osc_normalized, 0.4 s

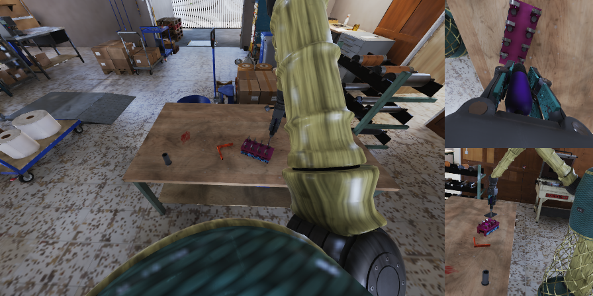R 626 -658 1028, 0 1 -100, 58 -82 0, 29. Base. Head -27 47. Camera 122 -37 1618, 61 -31 -73, -45 -89 0

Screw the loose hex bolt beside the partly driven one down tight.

[-0.002, 0.000, -0.010, 0.000, 0.000, 0.000, 0.74, 0.000, 0.000, 0.000, 0.000, 0.000]
